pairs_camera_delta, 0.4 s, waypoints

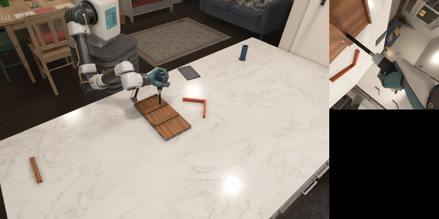R 38 -137 1130, 99 16 5, 5 -54 84, 0, tips 36 65 102, 20 36 72, 6 35 71, -9 31 67, -24 37 54. Base. Camera 832, -1 -74 -67

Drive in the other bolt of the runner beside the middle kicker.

position x=+0 y=+3 z=+4 rotation rx=-0.1 ry=+0.6 rz=-0.7 thumb thumb_x=-2 thumb_y=+8 thumb_z=-5 index index_x=+1 index_y=+8 index_z=-20 middle middle_x=+0 middle_y=+10 middle_z=-17 ring ring_x=-1 ring_y=+11 ring_z=-18 little little_x=+4 little_y=+2 little_z=+0 | base forward=+0 left=+0 turn_left=+0.0
